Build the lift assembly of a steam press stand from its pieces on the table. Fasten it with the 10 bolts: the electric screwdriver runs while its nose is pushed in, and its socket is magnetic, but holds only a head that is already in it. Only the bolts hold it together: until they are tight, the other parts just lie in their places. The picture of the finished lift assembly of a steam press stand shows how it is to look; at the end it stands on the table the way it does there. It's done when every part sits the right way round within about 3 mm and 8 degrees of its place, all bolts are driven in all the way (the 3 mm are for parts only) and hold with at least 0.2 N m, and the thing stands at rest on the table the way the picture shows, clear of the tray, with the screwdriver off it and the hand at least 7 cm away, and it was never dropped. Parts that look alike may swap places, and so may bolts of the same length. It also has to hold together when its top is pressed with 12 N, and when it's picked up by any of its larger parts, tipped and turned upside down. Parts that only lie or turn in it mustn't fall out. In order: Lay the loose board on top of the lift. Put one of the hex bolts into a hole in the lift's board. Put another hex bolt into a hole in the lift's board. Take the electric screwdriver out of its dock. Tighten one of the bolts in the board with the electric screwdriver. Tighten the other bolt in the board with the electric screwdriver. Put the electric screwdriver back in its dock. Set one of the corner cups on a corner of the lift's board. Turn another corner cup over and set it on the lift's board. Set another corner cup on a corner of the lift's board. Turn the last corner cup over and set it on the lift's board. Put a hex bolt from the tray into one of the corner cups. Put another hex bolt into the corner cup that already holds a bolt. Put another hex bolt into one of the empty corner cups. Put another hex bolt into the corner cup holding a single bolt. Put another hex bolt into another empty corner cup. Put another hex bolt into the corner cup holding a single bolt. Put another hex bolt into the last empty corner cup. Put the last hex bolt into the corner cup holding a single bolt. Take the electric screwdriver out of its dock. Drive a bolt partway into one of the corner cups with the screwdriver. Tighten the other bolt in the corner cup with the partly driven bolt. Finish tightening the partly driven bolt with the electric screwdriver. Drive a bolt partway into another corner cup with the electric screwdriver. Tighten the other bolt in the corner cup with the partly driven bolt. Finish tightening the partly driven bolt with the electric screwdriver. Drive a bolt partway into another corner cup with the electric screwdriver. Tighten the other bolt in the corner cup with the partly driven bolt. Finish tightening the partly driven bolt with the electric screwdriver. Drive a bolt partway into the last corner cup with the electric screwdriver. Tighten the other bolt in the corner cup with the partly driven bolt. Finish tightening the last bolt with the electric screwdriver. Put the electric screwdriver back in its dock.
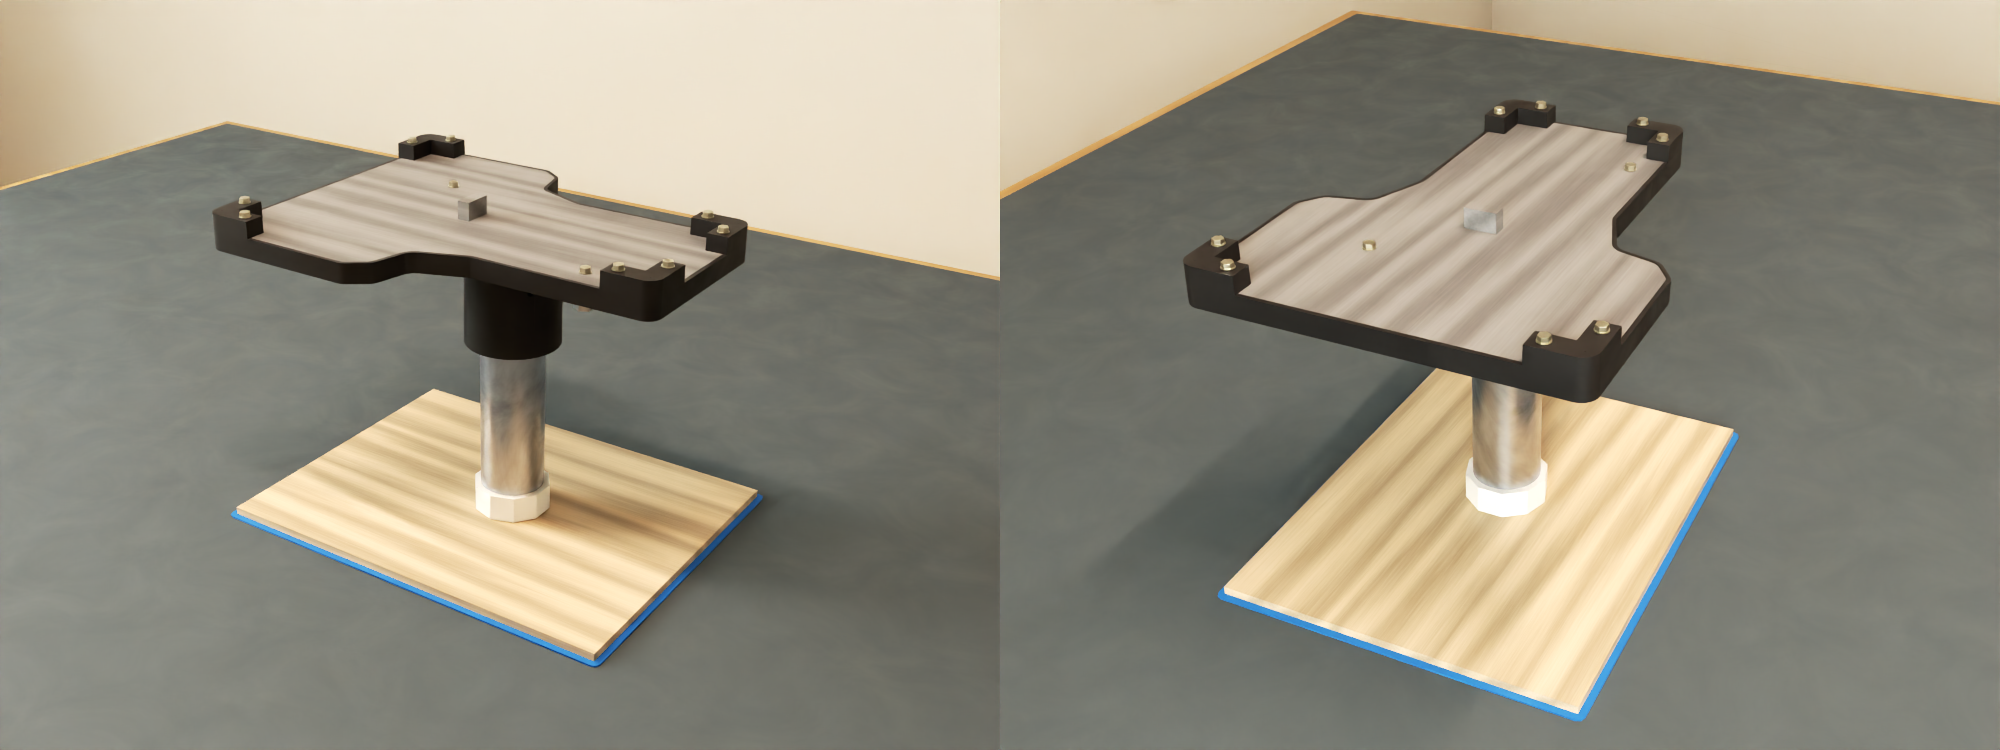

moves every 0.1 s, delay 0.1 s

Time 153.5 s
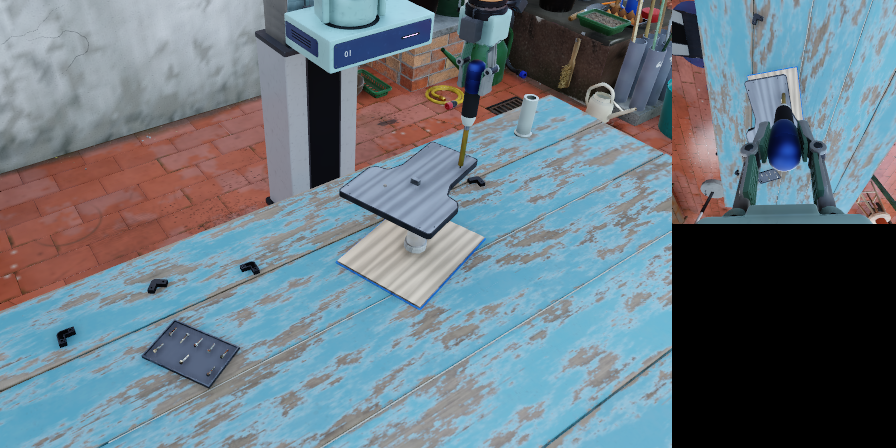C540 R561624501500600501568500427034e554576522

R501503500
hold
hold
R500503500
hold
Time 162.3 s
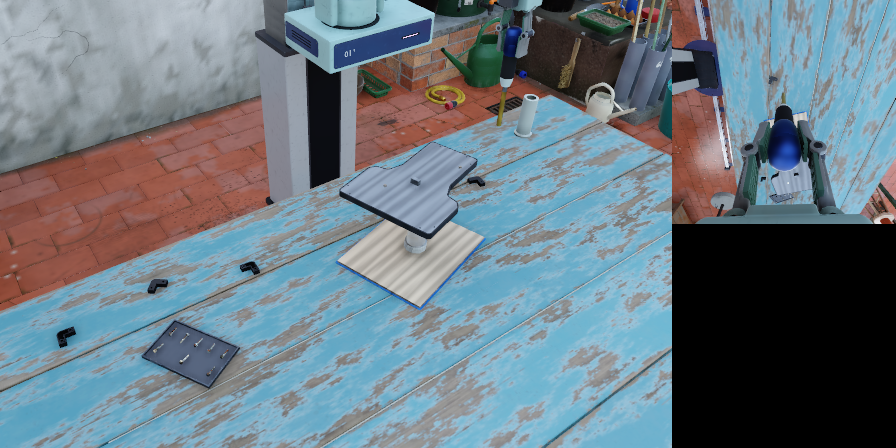C540 R590628548503600498564496423034e574579565

R533507555501499499500
R533508553
R534509552501498499500
R535509553501498499500
R535509554502498500500
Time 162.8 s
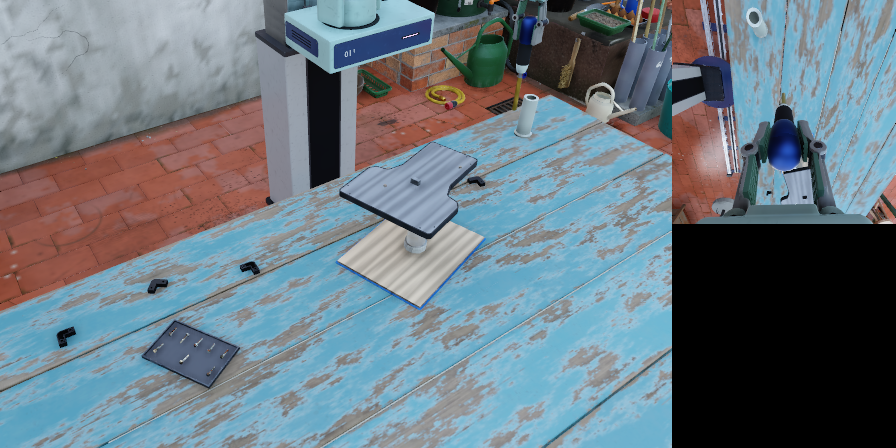C540 R606632573503600498565496424034e585583587

R533510554
R533510553502498501500
R534511552502498501500
R533510549
R529511543502499501500
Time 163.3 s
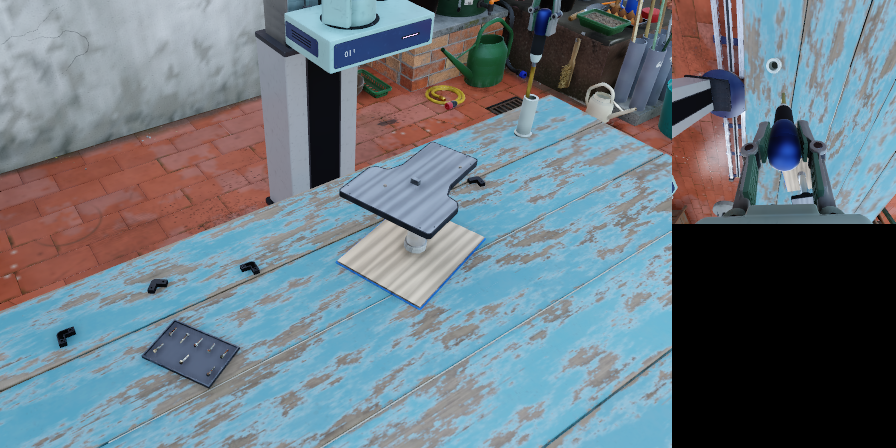C540 R622637597502600500567499426034e598587606

R521509533
R514508522
R507505513
R503503506
R501501502500499500500
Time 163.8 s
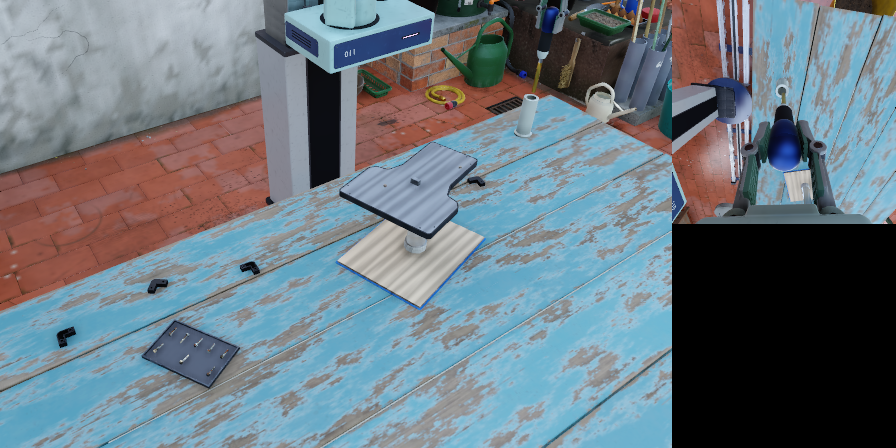C540 R629641610501600501568500426034e606591616

hold
hold
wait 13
R500500500
R500503501
R500508501
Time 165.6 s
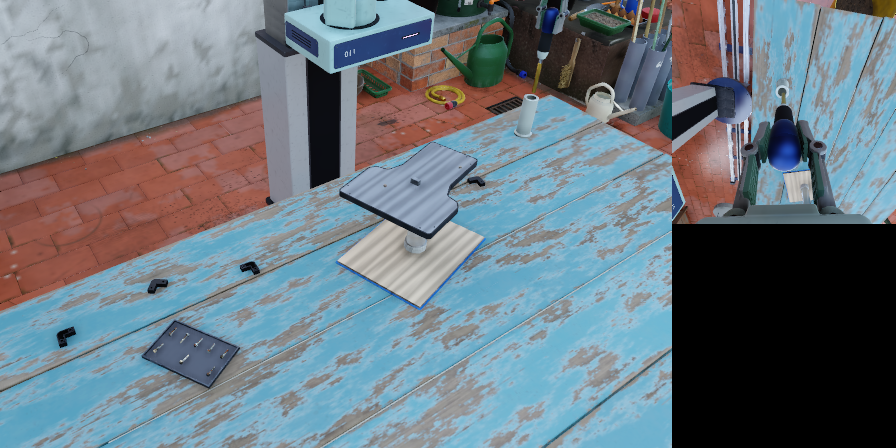C540 R630641610501600501568500427034e606591617

R500515501
R500525500
R500533500
R500540500
R500543500
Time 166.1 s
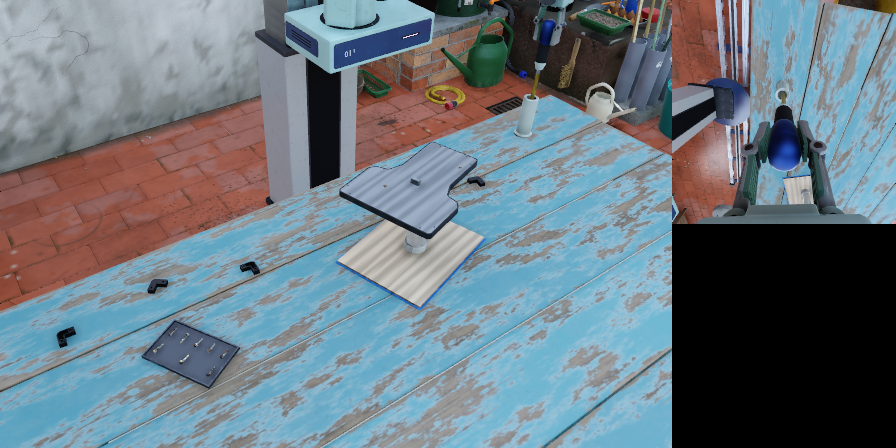C540 R630650610501600501568500427034e606599617

R499541500
R499535500
R499526501
R499518501
R500511501
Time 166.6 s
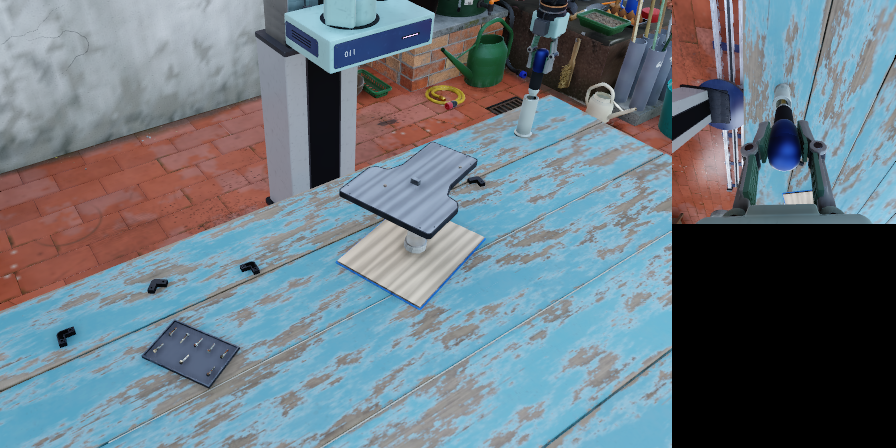C540 R630668610501600501568500427034e605613617

R500507501
hold
hold
hold
hold
hold
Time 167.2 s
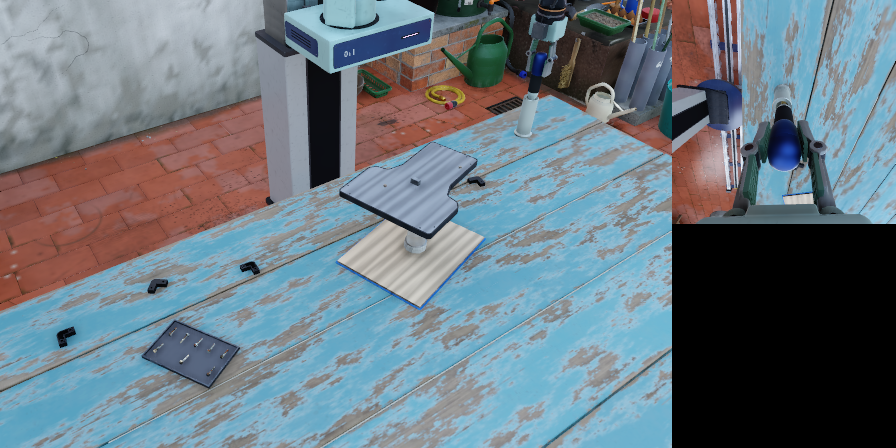C540 R630670610501600500568499427034e605615618

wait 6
R500506500
R500504500
R500501500
R500499500
R501498500
R501500499
R501502499
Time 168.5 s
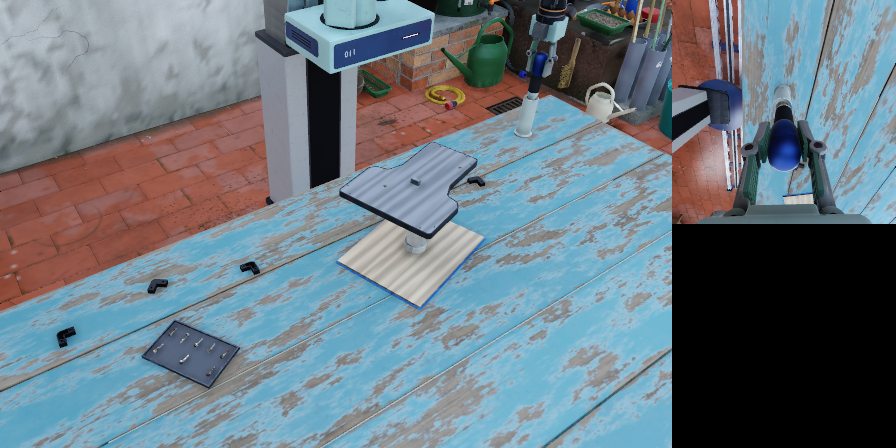C540 R630670610501600501568500427034e605614618

R500505499
R500506499
R500507499
R500508499
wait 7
R500507500
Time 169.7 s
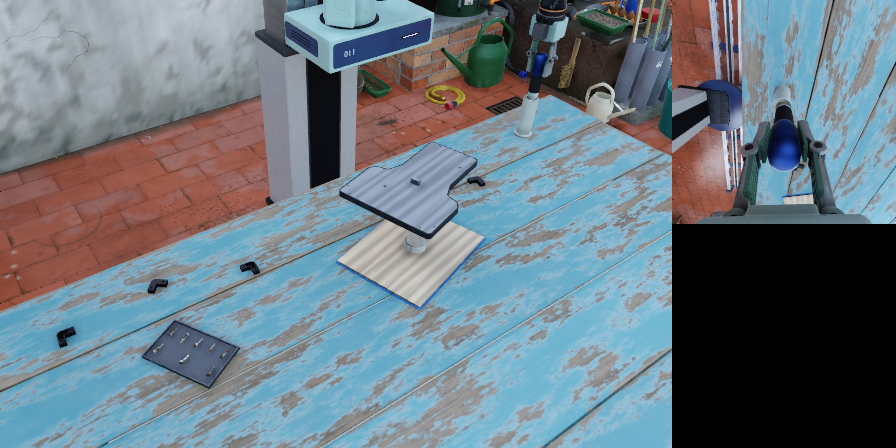C540 R630670610502600501568500427034e605615617

R500505500
R500503501
R499501502
R498499503
hold
R498501502
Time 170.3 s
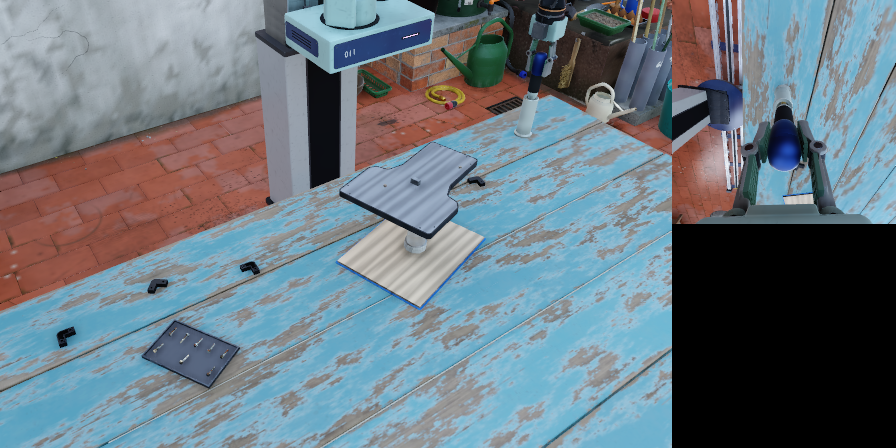C540 R629670611501600501568500427034e605614618

R499503501
R499505501
R500504500
R500503500
hold
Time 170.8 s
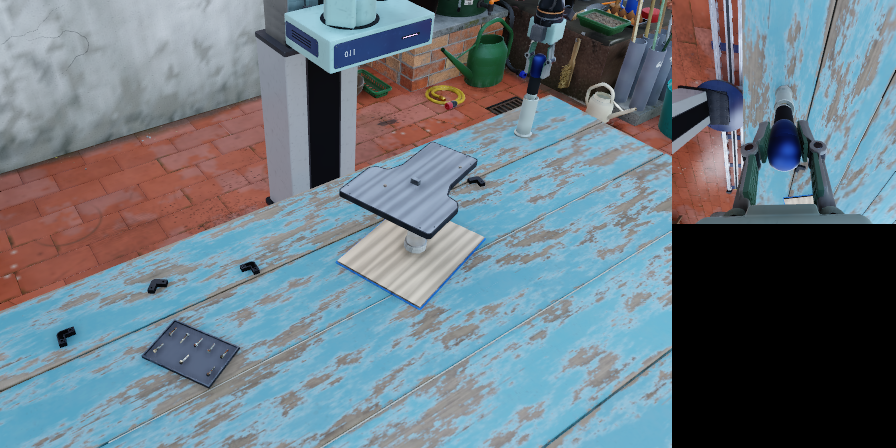C540 R629672611502600501568500427034e605616618

R499500500
hold
hold
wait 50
R499500500500500501522
hold
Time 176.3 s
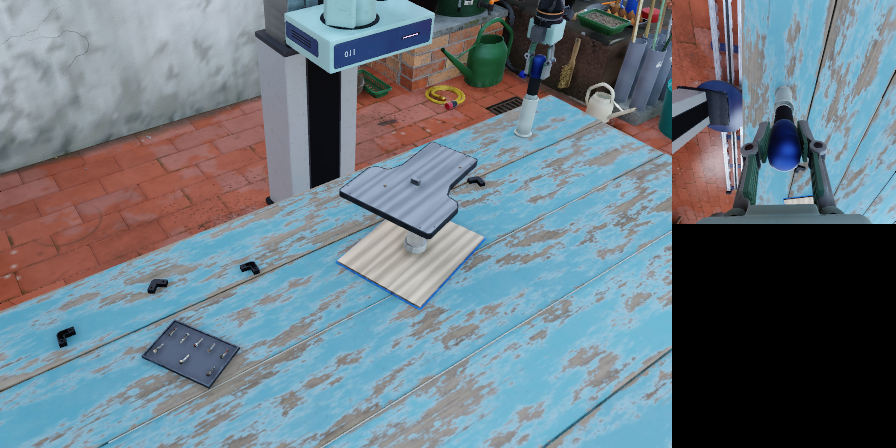C540 R629672611502600501568499427034e604616618

hold
hold
hold
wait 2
R501499500
R501494500
